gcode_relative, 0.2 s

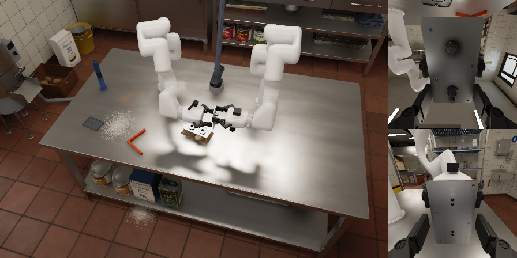R 447 80 960, -1 100 -1, 100 1 -4, 81. L 449 112 998, 0 -100 0, 100 0 -3, 71. Camera 1519 353 2156, -62 -22 -76, -28 96 -4

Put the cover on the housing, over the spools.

T1 G91 G1 X0.0 Y0.0 Z0.0 A0.0 B0.0 C0.0 S50.5
T2 G91 G1 X0.0 Y0.0 Z0.0 A0.0 B0.0 C0.0 S50.2
